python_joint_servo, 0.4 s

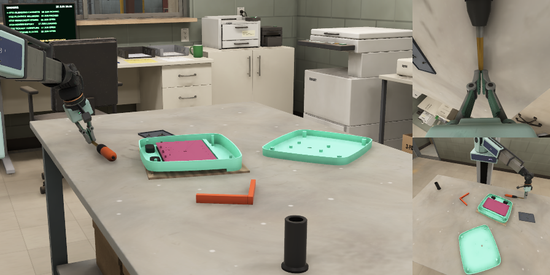R joints -59 76 119 119 -13 -55 -31, 477 624 28, 34 22 -91, -93 -5 -36, 2. Torso joints 675. Base. Camera 56 -1239 473, 40 89 -23, 91 -41 -1
arm.servo_j([-1.027, 1.326, 0.119, 0.119, -0.231, -0.955, -0.547])
arm.gripper.move(0.002)
torso.move(0.675)
base.move(0.000, 0.000, 0.000)

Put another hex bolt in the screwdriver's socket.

arm.servo_j([-0.969, 1.356, 0.134, 0.134, 0.003, -1.111, -0.688])
arm.gripper.move(0.000)
